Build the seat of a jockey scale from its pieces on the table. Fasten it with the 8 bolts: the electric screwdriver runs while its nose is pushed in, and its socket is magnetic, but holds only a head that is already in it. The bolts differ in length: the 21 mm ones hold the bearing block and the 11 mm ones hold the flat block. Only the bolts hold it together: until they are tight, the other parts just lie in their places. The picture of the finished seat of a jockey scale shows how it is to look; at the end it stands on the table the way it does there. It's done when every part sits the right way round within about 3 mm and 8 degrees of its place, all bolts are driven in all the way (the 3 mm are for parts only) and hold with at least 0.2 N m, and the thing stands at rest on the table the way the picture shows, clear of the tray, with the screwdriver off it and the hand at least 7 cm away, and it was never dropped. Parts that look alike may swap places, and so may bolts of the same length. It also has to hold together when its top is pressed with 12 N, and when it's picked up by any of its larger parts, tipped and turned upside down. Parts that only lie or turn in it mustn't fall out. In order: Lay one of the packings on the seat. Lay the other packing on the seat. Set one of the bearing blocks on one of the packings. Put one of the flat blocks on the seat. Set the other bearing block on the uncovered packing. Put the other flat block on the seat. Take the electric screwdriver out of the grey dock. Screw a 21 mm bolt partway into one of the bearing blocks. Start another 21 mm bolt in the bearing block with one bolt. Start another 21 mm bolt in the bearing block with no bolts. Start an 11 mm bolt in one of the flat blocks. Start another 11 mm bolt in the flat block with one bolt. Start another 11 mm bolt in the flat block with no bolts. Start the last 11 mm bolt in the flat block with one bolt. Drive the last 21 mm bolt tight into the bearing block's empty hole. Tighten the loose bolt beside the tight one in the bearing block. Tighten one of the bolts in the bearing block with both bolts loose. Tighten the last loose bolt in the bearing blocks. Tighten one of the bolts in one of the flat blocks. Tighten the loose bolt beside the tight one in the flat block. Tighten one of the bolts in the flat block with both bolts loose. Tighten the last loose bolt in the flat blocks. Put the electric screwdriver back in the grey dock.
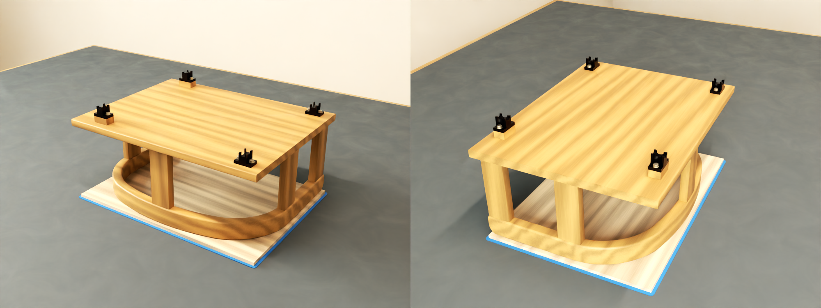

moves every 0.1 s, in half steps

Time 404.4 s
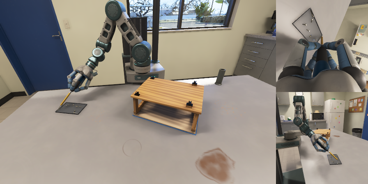C530 R395582414447563443418444515019t500481655i519500655m500519655r481500655e466485459

R466454480532500473500t501518490i468502478m504467477r536501472
R463458477532500473500t501518490i468502478m504467477r536501472
R462460475530500473500t501518490i468502478m503467477r536501472
R462464473531500475500t501518490i468502478m503467477r536502472
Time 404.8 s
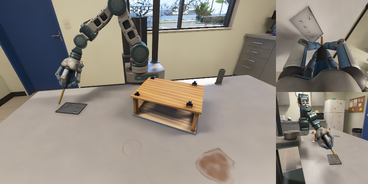C530 R388574410463584459408461504019t500481655i519500655m500519655r481500655e470480449

R461468471531500475500t501518490i468502478m503467476r536502472
R461470469530500473500t501518490i468502478m503467476r536502472
R459474470530500473500i468502478m503467477r536502472
R458478468530500473500i468502478m503467477r536502472
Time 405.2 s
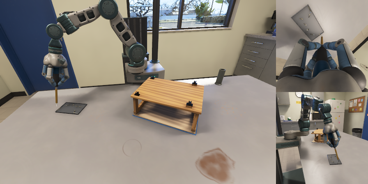C530 R379568404481596480402481497019t500481655i519500655m500519655r481500655e458484442

R458482468529500476500i468502478m503467477r536502472
R459486470529498476500t501518490i468502478m503467476r536502472
R467490476521498480500t501518490i468502478m503467476r536502472
R481494482513500488500t501518490i468502478m503467476r536502471
